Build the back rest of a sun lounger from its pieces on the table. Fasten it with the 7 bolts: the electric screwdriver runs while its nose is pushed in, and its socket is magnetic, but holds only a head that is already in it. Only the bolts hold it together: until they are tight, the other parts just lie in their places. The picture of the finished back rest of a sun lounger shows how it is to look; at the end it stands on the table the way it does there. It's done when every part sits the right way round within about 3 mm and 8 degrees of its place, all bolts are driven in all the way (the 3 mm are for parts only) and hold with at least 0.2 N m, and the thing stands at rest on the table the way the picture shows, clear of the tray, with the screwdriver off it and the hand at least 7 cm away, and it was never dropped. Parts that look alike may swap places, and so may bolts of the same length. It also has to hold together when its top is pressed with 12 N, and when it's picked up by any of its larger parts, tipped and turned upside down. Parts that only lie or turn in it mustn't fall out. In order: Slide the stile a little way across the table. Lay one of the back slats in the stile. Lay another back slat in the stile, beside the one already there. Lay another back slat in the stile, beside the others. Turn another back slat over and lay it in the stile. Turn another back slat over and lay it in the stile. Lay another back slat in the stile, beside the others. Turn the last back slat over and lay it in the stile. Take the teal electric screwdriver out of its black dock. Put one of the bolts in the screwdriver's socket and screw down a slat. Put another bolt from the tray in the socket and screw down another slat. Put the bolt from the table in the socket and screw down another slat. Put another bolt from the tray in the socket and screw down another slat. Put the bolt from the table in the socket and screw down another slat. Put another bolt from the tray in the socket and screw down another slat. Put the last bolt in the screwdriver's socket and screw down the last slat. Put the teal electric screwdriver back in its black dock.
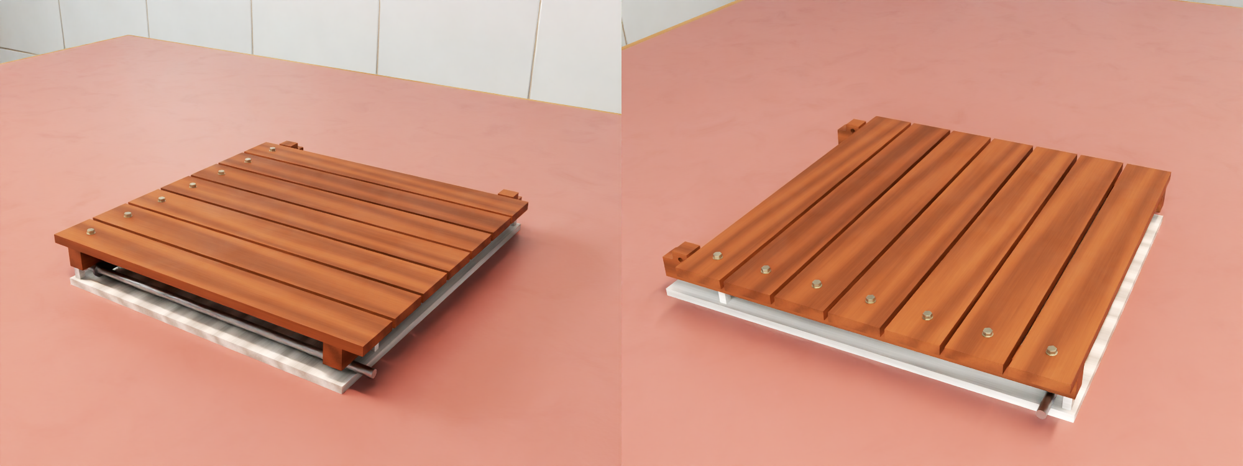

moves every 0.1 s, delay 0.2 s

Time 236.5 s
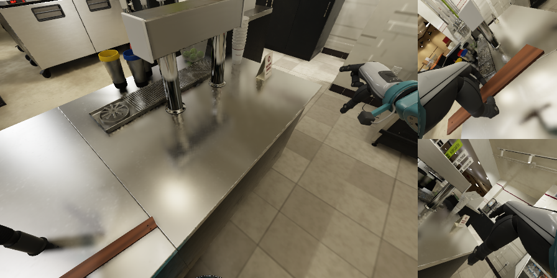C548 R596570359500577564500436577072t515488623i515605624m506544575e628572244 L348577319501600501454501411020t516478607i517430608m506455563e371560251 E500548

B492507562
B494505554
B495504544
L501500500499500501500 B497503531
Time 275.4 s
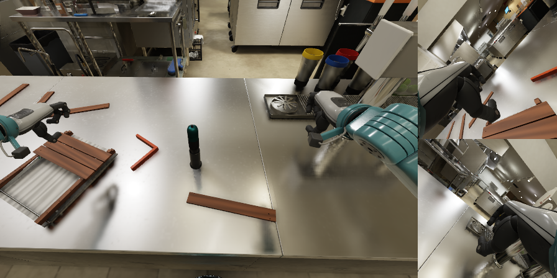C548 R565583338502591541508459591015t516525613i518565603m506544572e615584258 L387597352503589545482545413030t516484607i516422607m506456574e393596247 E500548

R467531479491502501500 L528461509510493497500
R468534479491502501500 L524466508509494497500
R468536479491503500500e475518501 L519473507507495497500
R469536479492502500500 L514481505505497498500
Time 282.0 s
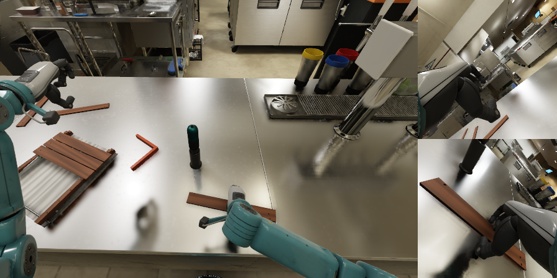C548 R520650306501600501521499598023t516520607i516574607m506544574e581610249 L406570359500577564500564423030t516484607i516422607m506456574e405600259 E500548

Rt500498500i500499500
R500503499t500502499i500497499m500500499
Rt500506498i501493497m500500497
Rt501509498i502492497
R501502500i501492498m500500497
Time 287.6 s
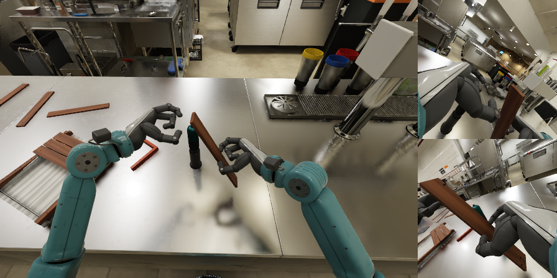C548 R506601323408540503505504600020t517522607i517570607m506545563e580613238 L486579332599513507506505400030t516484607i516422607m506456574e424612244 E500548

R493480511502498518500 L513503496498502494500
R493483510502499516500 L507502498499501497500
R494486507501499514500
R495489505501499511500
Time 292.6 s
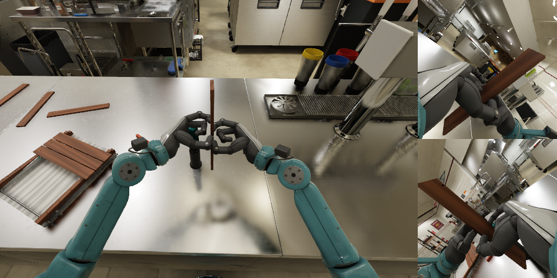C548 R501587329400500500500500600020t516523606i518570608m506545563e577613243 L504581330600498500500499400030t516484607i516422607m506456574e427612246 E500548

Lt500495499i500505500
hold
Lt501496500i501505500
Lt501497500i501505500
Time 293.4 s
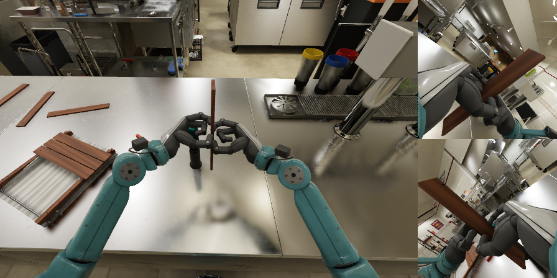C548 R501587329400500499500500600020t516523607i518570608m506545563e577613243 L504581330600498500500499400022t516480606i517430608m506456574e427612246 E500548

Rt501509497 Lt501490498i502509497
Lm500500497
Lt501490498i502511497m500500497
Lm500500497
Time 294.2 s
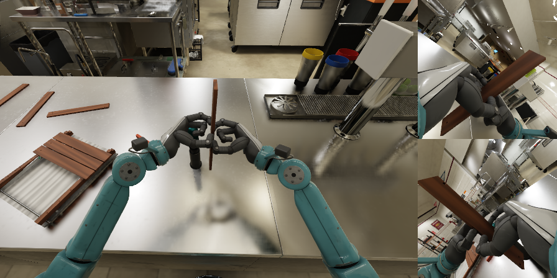C548 R501587329400500499499500600020t517523607i518570608m506545563e577613243 L504581330600498500500499400020t517478607i517431608m506456567e427612246 E500548

hold
Lm500499498
hold
hold
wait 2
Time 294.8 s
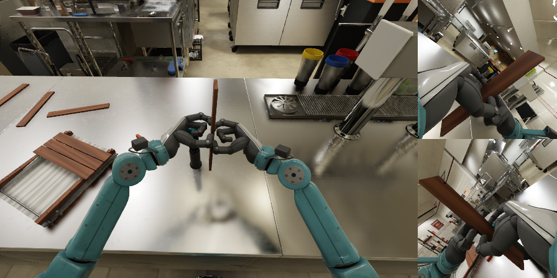C548 R501587329400500499499500600020t517523607i517570608m506545563e577613243 L504581330600498500500499400020t517478607i517431608m506455563e427612246 E500548

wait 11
Rt501506498i501494498
Rt500501500i500499500
Rt500499500i500501500
Rt500498500i500501500
Rt500497500i500502500
Rt500497500i500502500
Rt499495501i499506500m500499503
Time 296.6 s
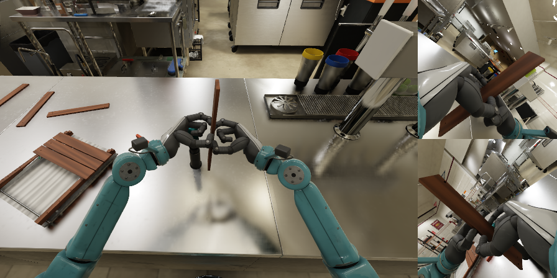C548 R501587329400500500500500600022t517521607i517572608m506545563e577613243 L504581330600498500500499400020t517478607i517431608m506455563e427612246 E500548

Rt499496500m500499507
Rm500498507
Rm500500506
Rm500500504 Lt500490496
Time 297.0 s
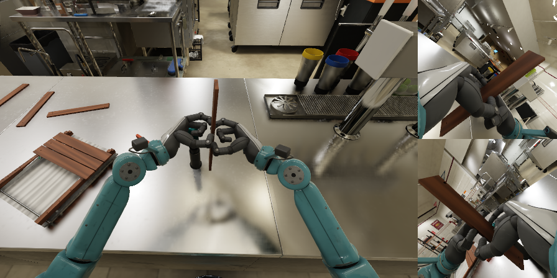C548 R501587329400500500500500600029t516516607i516577608m506544566e577613243 L504581330600498500500499400020t517478607i517431608m506455563e427612246 E500548

Rm500501503
hold
R501500500m500500501
R504500500m500500501
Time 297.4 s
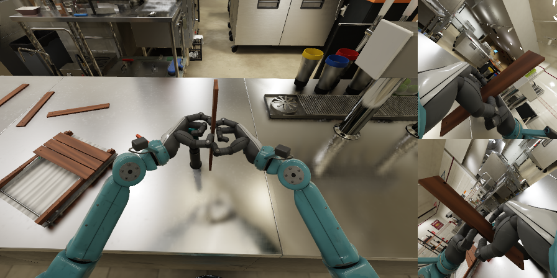C548 R501587329400500500500500600030t516516607i516578608m506543573e577613243 L504581330600498500500499400020t517478607i517431608m506455563e427612246 E500548

R511500500
R518500501
R525499502501501498500 L498500500
R530498503502501495500 L494499501500500502500
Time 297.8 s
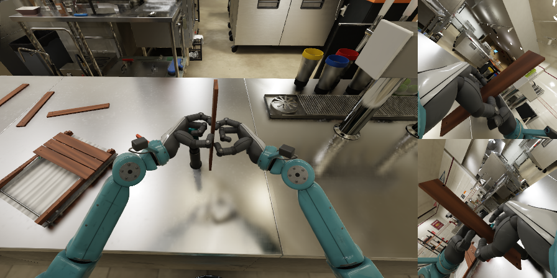C548 R504587329400500500500500600030t516516607i516578608m506544574e579612243 L504581330600498500500499400020t517478607i517431608m506455563e427612246 E500548

R533495505503503492500 L487499501501501504500
R533493508504504489500 L477498500502501507500
R532492510505505486500 L465497500504501511500
R532491510506506484500 L456497501504502513500
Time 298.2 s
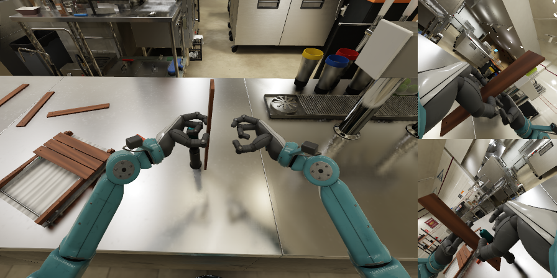C548 R517586331400509503503497600030t516516607i516578608m506544574e588609242 L500581330600502499499500400020t517478607i517431608m506455563e424612246 E500548

R532491510506506483500 L452499502504503515500
R532491510506506483500 L451500503505503516500
R532491510507506483500 L450501503505502516500
R531491511507506483500 L450503502505502515500
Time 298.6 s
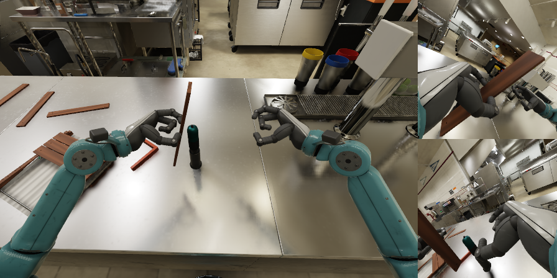C548 R531583336406531513509487599030t516516607i516578608m506544574e598604245 L482581330598522497496506400020t517478607i517431608m506455563e407605248 E500548

R530492511506506482500 L450505501505502515500
R530492511506506483500 L450508502504502515500
R532492510506506483500 L450510502504502516500
R533491511506507483500 L451511502505502516500
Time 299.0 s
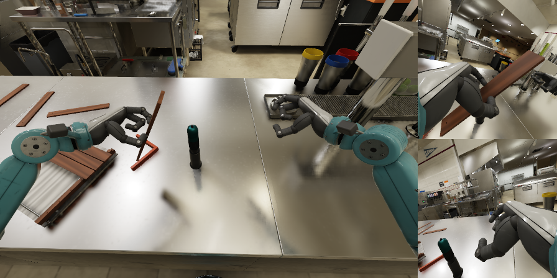C548 R545581341418552525513475596030t516516607i516578608m506544574e606598247 L460584331590543497491512401020t517478607i517431608m506455563e391595246 E500548

R532491511507507483500 L452512502505502515500
R531492511507506483500 L453513502504502515500
R531493511506506482500 L454515502504502515500
R530493511506506483500 L455517501504502515500
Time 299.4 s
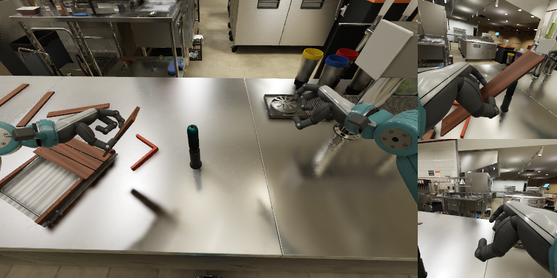C548 R559578346436567537514462592030t516516607i516578608m506544574e613591248 L439589332578562499485516402020t517478607i517431608m506455563e383587242 E500548

R529493510506506483500 L456518500504502514500
R530493510506507483500 L456518500504502515500
R530492510506507483500 L455519500504502515500
R529492511506506483500 L456519501504502514500
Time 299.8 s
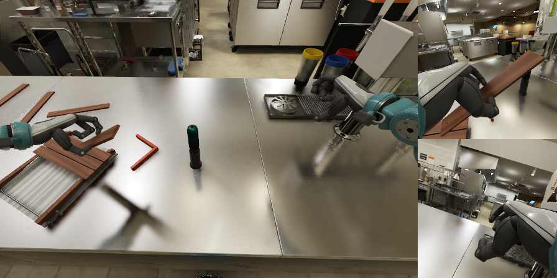C548 R573575351459577549511451587030t516516607i516578608m506544574e618586249 L419597332563577501479519404020t517478607i517431608m506455563e378582240 E500548

R529494511506506483500 L458520501504502513500
R528495511506506483500 L460522501504502514500
R525495509506506485500 L459523502504501514500
R520496508505505488500 L458524502504501514500
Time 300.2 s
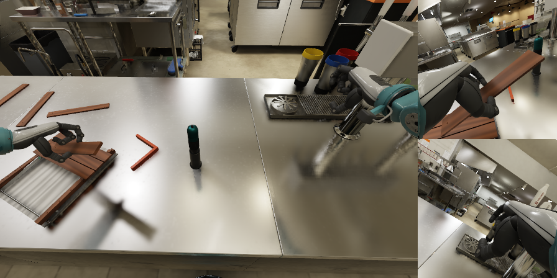C548 R586572356483580558505442581030t516516607i516578608m506544574e621581249 L400606333547588504472520406020t517478607i517431608m506455563e377579239 E500548

R514498505503503492500 L458525502504502514500
R509498503502502495500 L460526502504502514500
L461527501503501513500
L462527500503501513500
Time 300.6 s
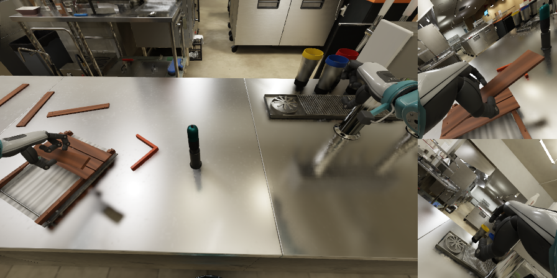C548 R595570359499577564500436577030t516516607i516578608m506544574e622580250 L381617334529595509466519408020t517478607i517431608m506455563e377579240 E500548

L466525500503501512500
L474520501503501510500
L482514501502501507500
L489509501501500504500
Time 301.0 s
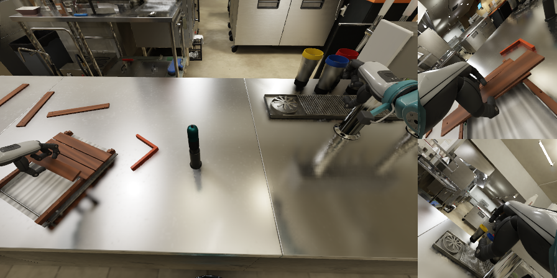C548 R595570359500577564500436577030t516516607i516578608m506544574e622580250 L367627334514598513462517409020t517478607i517431608m506455563e378580243 E500548

hold
L499501500500500501500
hold
hold
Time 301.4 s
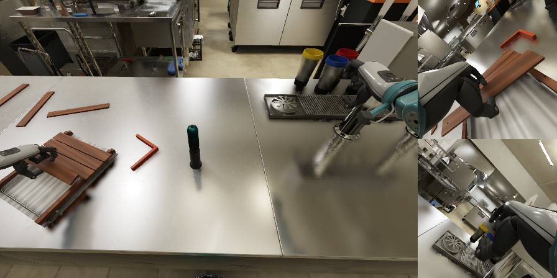C548 R595570359500577564500436577030t516516607i516578608m506544574e622580250 L362631334508599515460517410020t517478607i517431608m506455563e379581245 E500548

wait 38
Li502510496
hold
hold
hold
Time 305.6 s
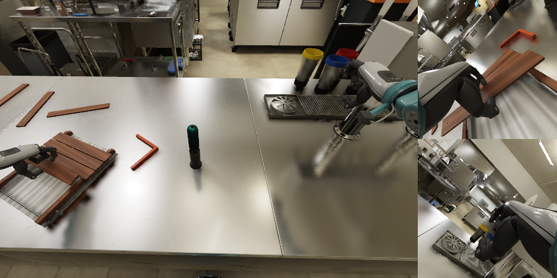C548 R595570359500577564500436577030t516516607i516578608m506544574e622580250 L362631334507599515460516410020t517478607i517431608m506455563e379581245 E500548

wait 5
L500501500
L501504500500500499500
L501508499499500498500
L501512499498500498500
L501514499498500499500
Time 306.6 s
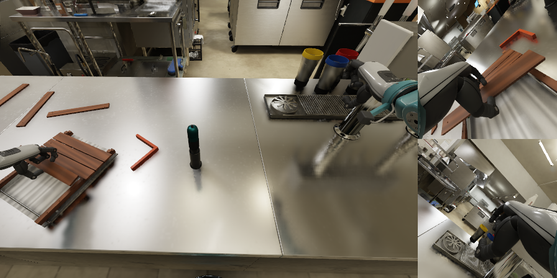C548 R595570359500577564500436577030t516516607i516578608m506544574e622580250 L362632334508599515460517410020t517478607i517431608m506455563e379581245 E500548

L501512499
L501509499499500500500
L500506500
L500503500
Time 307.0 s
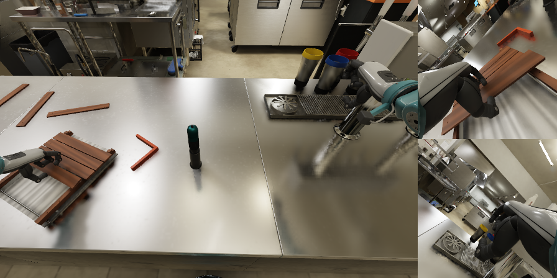C548 R595570359500577564500436577030t516516607i516578608m506544574e622580250 L362637334510599513460515410020t517478607i517431608m506455563e381582247 E500548

hold
hold
hold
hold
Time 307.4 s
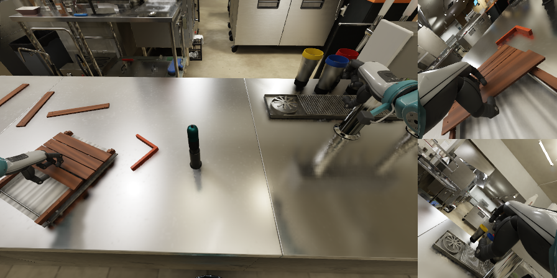C548 R595570359500577564500436577030t516516607i516578608m506544574e622580249 L362639334510599512460515410020t517478607i517431608m506455563e381583248 E500548

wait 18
Lt500490495
hold
hold
Lt500491496
hold
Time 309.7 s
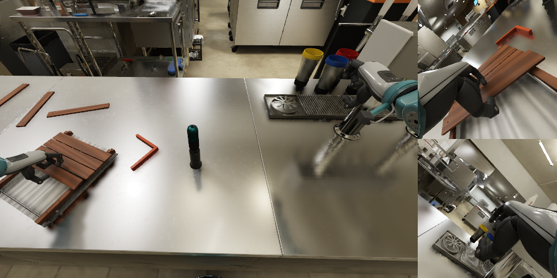C548 R595570359500577564500436577030t516516607i516578608m506544574e622580250 L362639334510599512460515410020t517478607i517430608m506455563e381583248 E500548

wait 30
L499501501
hold
L500501500
hold
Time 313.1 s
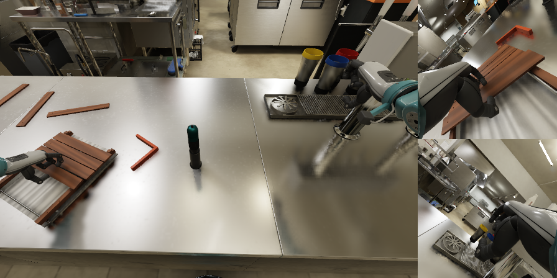C548 R595570359500577564500436577030t516516607i516578608m506544574e622580250 L362639334510599512460515410020t517477607i517430608m506455563e381583248 E500548

hold
L500501501
hold
L500501500
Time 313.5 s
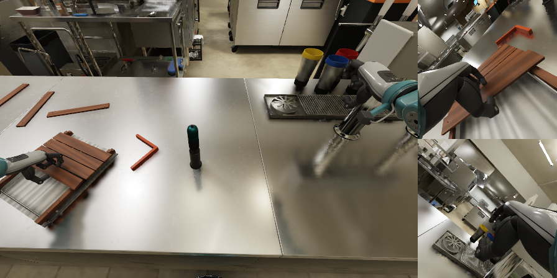C548 R595570359500577564500436577030t516516607i516578608m506544574e622580250 L362639334510599512460515410020t517477607i517430608m506455563e381583248 E500548

hold
L499501500
hold
L500501500
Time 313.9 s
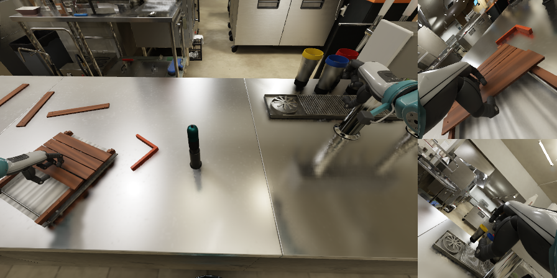C548 R595570359500577564500436577030t516516607i516578608m506544574e622580250 L362640334510599512460515410020t517477607i517430608m506455563e381583249 E500548

hold
hold
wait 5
Le507508504
hold
